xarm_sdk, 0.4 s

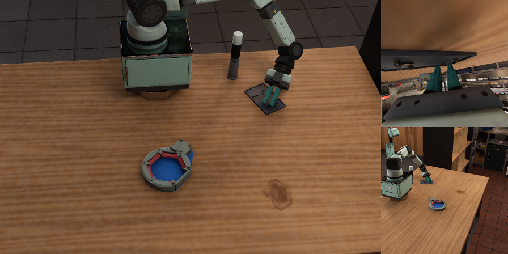R 164 425 24, 69 -46 -56, 55 83 0, 17. Camera 1486 -98 1429, -65 11 -75, 12 99 4
arm.set_servo_cartesian([163.6, 424.9, 24.2, 179.9, 56.0, 146.2])
arm.set_gripper_position(155)

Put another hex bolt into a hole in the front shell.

arm.set_servo_cartesian([163.2, 425.2, 21.3, 179.8, 55.9, 146.2])
